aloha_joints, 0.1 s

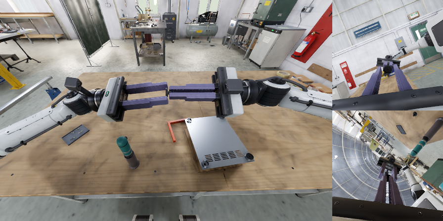R joints 87 63 -92 118 1 36 -126, 397 -20 360, 0 100 0, -87 0 -50, 8. L joints 51 54 -56 114 -16 40 -102, 398 8 358, -4 -99 17, -97 0 -25, 38. Torso joints 326. Base. Head 0 45. Camera 151 0 538, 71 0 -71, 0 -100 0
[0.883, 0.945, -0.978, 1.989, -0.273, 0.704, -1.786, 0.30, 1.515, 1.107, -1.608, 2.053, 0.026, 0.621, -2.202, 0.06, 0.326, 0.000, 0.000, 0.000, 0.000, 0.787]

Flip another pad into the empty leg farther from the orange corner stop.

[0.882, 0.945, -0.978, 1.989, -0.272, 0.704, -1.786, 0.26, 1.515, 1.106, -1.608, 2.053, 0.026, 0.621, -2.202, 0.00, 0.326, 0.000, 0.000, 0.000, 0.000, 0.786]
